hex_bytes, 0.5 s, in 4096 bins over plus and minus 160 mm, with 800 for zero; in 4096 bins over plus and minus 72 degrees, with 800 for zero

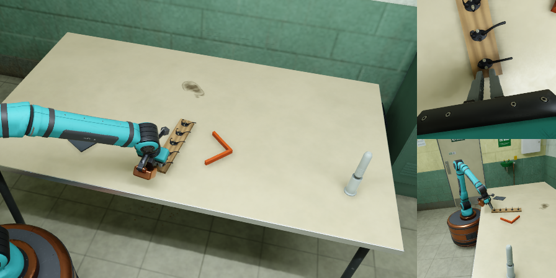R -131 1155 1017, 12 94 32, 94 0 -34, 12. Base. Camera 1199, 4 71 71, 100 -5 0

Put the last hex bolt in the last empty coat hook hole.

90663A65687873679EE30800800800
